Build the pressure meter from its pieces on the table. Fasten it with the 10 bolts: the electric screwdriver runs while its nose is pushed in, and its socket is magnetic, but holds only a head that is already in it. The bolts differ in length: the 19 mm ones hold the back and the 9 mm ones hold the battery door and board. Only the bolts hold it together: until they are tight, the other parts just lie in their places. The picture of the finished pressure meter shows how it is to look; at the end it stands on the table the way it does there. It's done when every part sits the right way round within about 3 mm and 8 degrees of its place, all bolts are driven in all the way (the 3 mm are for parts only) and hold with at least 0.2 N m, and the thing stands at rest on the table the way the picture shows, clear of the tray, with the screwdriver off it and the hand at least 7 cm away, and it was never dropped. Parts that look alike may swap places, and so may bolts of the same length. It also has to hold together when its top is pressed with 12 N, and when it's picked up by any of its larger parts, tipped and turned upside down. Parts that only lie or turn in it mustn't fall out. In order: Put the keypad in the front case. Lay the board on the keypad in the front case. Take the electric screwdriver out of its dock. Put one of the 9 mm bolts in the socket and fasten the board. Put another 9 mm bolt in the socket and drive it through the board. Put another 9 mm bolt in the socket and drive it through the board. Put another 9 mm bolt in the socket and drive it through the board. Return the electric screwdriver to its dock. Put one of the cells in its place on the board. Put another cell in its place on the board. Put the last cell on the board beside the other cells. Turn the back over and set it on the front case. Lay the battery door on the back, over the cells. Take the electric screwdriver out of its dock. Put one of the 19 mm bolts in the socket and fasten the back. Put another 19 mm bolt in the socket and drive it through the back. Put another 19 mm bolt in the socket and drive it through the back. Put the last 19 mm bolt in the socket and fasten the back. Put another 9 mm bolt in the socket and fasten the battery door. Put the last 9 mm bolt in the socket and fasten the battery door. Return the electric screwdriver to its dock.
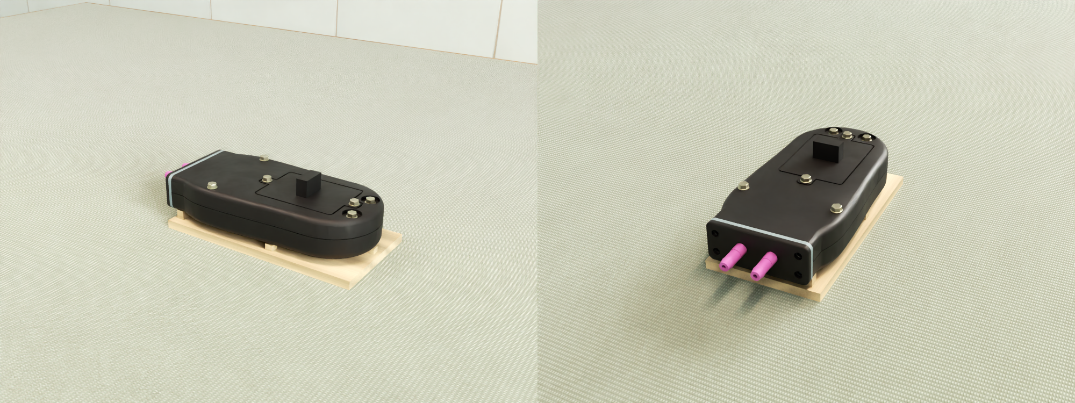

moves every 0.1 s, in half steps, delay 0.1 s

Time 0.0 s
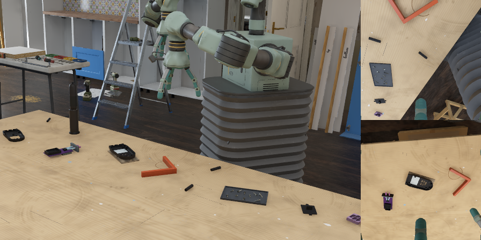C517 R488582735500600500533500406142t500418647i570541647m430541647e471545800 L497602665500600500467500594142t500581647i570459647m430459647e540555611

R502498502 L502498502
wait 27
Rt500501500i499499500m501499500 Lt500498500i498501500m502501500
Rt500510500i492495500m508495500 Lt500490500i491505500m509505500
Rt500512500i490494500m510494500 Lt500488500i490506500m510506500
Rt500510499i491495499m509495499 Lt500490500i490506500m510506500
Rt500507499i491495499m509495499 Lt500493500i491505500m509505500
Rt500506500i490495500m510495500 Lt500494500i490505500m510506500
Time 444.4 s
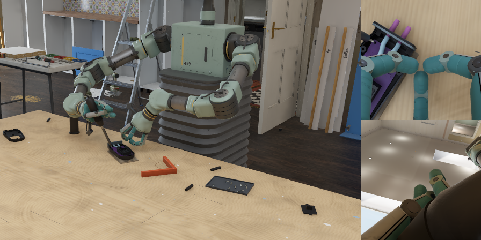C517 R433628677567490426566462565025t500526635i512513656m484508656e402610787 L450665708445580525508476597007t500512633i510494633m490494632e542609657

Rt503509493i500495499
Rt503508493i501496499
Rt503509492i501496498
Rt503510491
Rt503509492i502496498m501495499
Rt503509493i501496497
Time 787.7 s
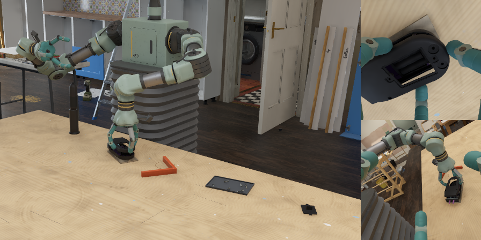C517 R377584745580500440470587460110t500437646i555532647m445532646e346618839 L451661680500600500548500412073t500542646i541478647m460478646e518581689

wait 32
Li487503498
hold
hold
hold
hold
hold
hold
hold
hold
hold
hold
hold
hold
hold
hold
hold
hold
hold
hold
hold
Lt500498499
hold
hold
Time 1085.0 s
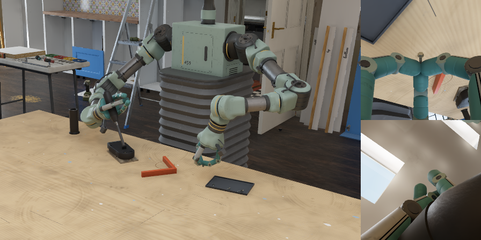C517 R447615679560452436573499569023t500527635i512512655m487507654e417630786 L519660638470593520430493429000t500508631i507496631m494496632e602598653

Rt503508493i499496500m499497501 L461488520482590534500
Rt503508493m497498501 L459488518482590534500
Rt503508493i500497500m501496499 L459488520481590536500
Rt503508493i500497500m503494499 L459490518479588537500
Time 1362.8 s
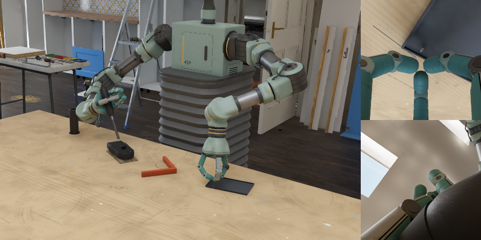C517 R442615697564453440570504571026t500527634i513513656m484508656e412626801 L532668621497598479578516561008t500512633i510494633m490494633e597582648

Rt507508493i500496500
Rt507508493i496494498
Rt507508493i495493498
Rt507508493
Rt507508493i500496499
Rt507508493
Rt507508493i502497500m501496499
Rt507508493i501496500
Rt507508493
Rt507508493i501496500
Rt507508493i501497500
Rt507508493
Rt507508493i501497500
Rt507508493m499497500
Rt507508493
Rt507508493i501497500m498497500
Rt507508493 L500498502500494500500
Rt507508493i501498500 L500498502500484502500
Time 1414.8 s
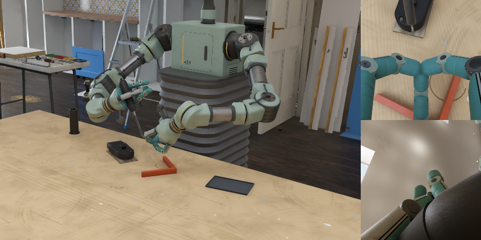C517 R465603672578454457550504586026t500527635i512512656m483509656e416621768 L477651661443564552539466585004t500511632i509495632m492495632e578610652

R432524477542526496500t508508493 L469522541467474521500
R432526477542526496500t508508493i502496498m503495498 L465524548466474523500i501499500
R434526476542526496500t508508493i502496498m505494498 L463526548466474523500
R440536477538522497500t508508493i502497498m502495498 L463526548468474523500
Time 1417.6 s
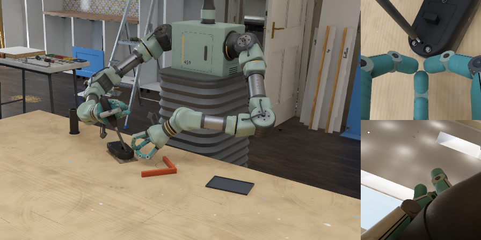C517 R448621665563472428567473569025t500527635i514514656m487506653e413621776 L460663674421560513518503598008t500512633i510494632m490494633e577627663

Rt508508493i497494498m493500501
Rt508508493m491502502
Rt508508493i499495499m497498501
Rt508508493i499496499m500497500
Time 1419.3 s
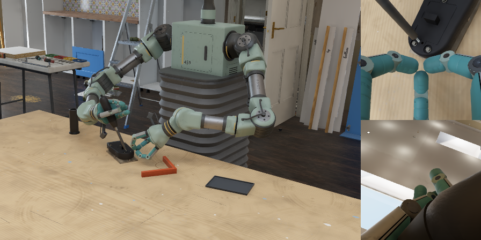C517 R448621665563472428567473569028t500527635i515514656m484509656e413621776 L460663674421560513518503598008t500512633i510494632m490494633e577627663

Rt508508493i497495499m503495499
Rt508508493m503495499
Rt508508493i499496499m503495499
Rt508508493
Rt508508493m503495499
Rt508508493i498495498
Rt508508493m502495499
Rt508508493i498496499m501496499
Rt508508493i500497500
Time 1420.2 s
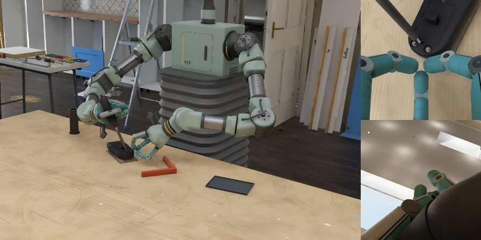C517 R448621665563472428567473569025t500527635i512512655m485508656e413621776 L460663674421560513518503598008t500512633i510494632m490494633e577627663

Rt508508493m502495499
Rt508508493
Rt508508493i500498500
Rt508508493
Rt508508493
Rt508508493
Rt508508493
Rt508508493i499497500
Rt508508493
Rt508508493m502495498
Rt508508493i500497500
Rt508508493
Rt508508493m502495499
Rt508508493m503495499
Rt508508493
Rt508508493m501496499
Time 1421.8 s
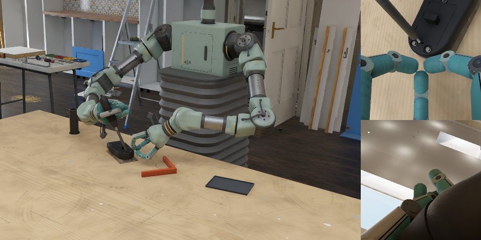C517 R448621665563472428567473569024t500527635i513513656m487507655e413621776 L460663674421560513518503598008t500512633i510494632m490494633e577627663

Rt508508493m499497500
Rt508508493
Rt508508493
Rt508508493m499497500
Rt508508493m499497500
Rt508508493
Rt508508493m499497500
Rt508508493
Rt508508493i499496499
Rt508508493
Rt508508493i499496499
Rt508508493m501496499
Rt508508493m502496499
Rt508508493
Rt508508493
Rt508508493
Rt508508493
Rt508508493
Rt508508493
Rt508508493
Rt508508493
Rt508508493
Rt508508493
Rt508508493m502496500
Rt508508493
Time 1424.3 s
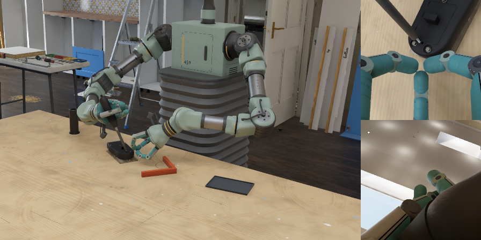C517 R448621665563472428567473569025t500527635i512512655m484508656e413621776 L460663674421560513518503598008t500512633i510494632m490495633e577627663

Rt508508493
Rt508508493
R502498502502500500500t508508493m504494498
Rt508508493m505493498
R503500504504500497500t508508493i500498500m503494498
Rt508508493m501496499
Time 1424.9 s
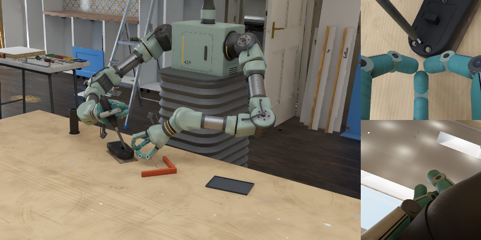C517 R448621665563472427567472569024t500527635i512512655m486508655e413621776 L460663674421560513518503598008t500512633i510494632m490495633e577627663

R503500504t508508493
Rt508508493i501497501m500496500
R502500502t508508493m499496500
Rt508508493i500497500
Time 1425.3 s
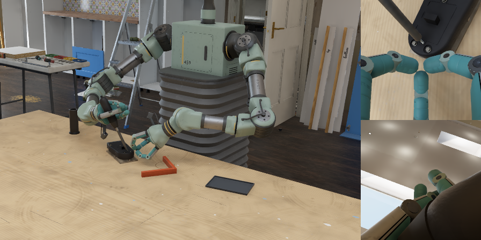C517 R448621665562472427567471569027t500527635i514514656m484508656e413622777 L460663674421560513518503598008t500512633i510494632m490494633e577627663

R500498500t508508493m500496499
Rt508508493
R498498502t508508493m501496499
R498500502t508508493i500497500
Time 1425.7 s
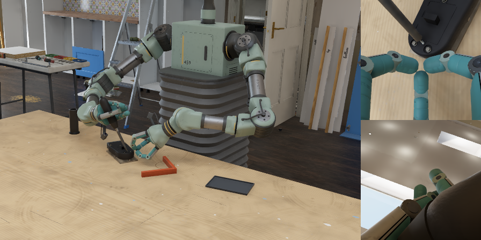C517 R447622665562472427567471569026t500527635i514513656m485508655e413622777 L460663674421560513518503598008t500512633i510494632m490495633e577627663

R498500502t508508493
Rt508508493i501497500
R511496502502500508500t508508493
R525494501502500518500t508508493
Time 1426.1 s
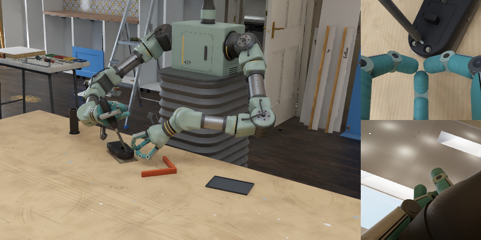C517 R447622665562472427567471569028t500527635i516514656m485508655e413622776 L460663674421560513518503598008t500512633i510494632m490495633e577627663

R541494502501500528500t508508493
R551496502501500535500t508508493
R558498503501500538500t508508493i499496499
R562500502502500540500t508508493
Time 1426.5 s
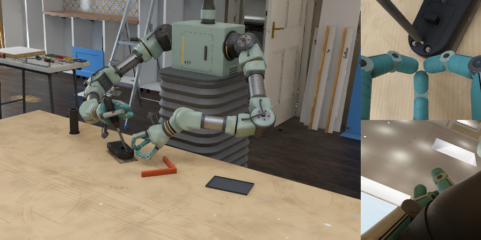C517 R453622665565480427570480568028t500527635i516514656m485508655e411619777 L460663674421560513518503598008t500512633i510494632m490494633e577627663

R560502503501500538500t508508493i497495499
R555504501501498535500t508508493i496494498
R547504501502498530500t508508493
R539506501503500526500t508508493
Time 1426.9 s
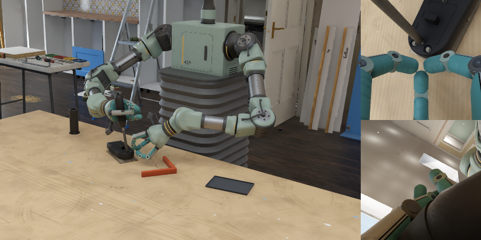C517 R462624665568493427573494569024t500527635i511512655m485508655e409615776 L460663674421560513518503598008t500512633i510494632m490494633e577627663

R527502503502500518500t508508493
Rt508508493i501497500
Rt508508493
Rt508508493i501498501
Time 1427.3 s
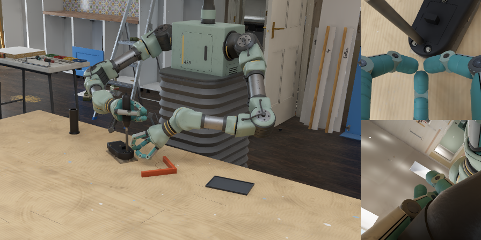C517 R466625665569500427573500569023t500527635i510510654m485508655e408613775 L460663674421560513518503598008t500512633i510494632m490494633e577627663

R502496502t508508493
Rt508508493
Rt508508493i499497499
Rt508508493i500497500
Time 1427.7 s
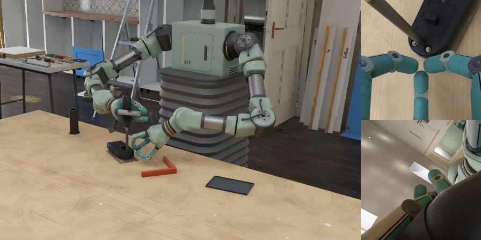C517 R466625665569500427573500569025t500527635i512512655m485508655e408613775 L460663674421560513518503598008t500512633i510494632m490494633e577627663

Rt508508493
Rt508508493
Rt508508493i500497499
Rt508508493i498496499
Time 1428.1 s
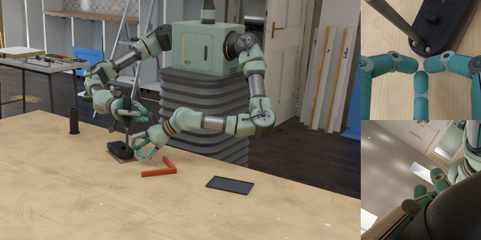C517 R466625665569500427573500569026t500527635i514513656m485508655e408613775 L460663674421560513518503598008t500512633i510494632m490494633e577627663

Rt508508493i500497499
Rt508508493i498496499m500496500
Rt508508493
Rt508508493
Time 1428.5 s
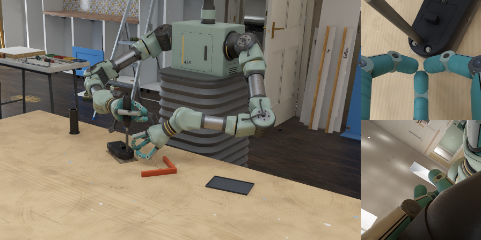C517 R466625665569500427573500569026t500527635i512512655m484509656e408613775 L460663674421560513518503598008t500512633i510494632m490494633e577627663

Rt508508493
Rt508508493m502495499
Rt508508493
Rt508508493
Rt508508493m501496500
Rt508508493
Rt508508493i500498500m500496500
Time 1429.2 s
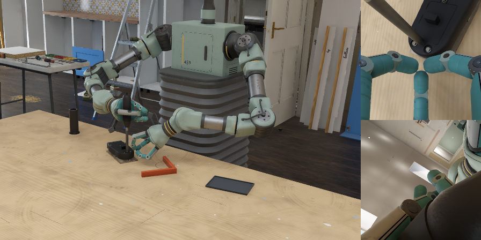C517 R466625665569500427573500569027t500527635i512512655m482510657e408613775 L460663674421560513518503598008t500512633i510494632m490494633e577627663

Rt508508493m504493499
Rt508508493
Rt508508493i500497500m503493499
Rt508508493m503493498
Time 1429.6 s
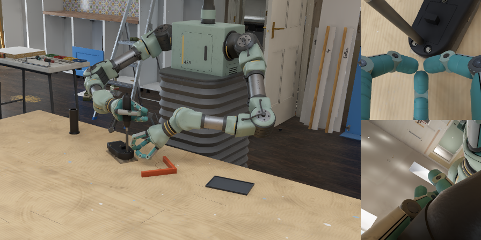C517 R466625665569500427573500569027t500527635i513513655m483510656e408613775 L460663674421560513518503598008t500512633i510494632m490494633e577627663

Rt508508493
Rt508508493m501494499
Rt508508493m501494499
Rt508508493
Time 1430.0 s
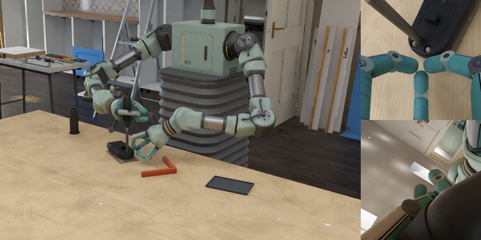C517 R466625665569500427573500569025t500527635i513513656m485508656e408613775 L460663674421560513518503598008t500512633i510494632m490494633e577627663

Rt508508493
Rt508508493
Rt508508493m500495499
Rt508508493
Rt508508493
Rt508508493m499496499
Rt508508493
Rt508508493i499496499
Rt508508493m501496499
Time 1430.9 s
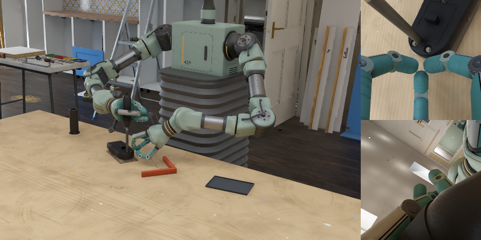C517 R466625665569500427573500569022t500527635i511512655m487506654e408613775 L460663674421560513518503598008t500512633i510494632m490494633e577627663

Rt508508493
Rt508508493
Rt508508493
Rt508508493
Rt508508493m499497500
Rt508508493
Rt508508493
Rt508508493m499497500
Rt508508493
Rt508508493m499498501
Rt508508493m498498501
Rt508508493i501498500m498498501
Rt508508493m501495499
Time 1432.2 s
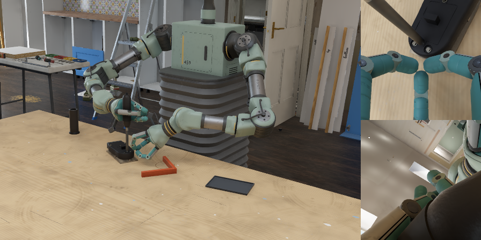C517 R466625665569500427573500569027t500527635i512512655m482510657e408613775 L460663674421560513518503598008t500512633i510494632m490494633e577627663

Rt508508493m503494499
Rt508508493m500495499
Rt508508493m500495499
Rt508508493m504493498
Rt508508493m506492497
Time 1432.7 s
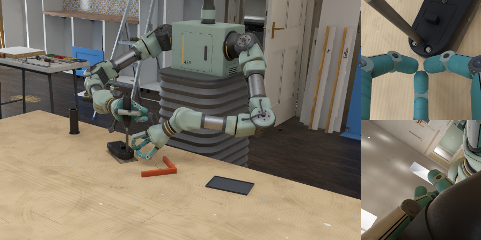C517 R466625665569500427573501569026t500527635i512512655m484509656e408613775 L460663674421560513518503598008t500512633i510494632m490494633e577627663

Rt508508493m499495499
Rt508508493
Rt508508493m496496499
Rt508508493i500497500m497496499
Rt508508493m497496499
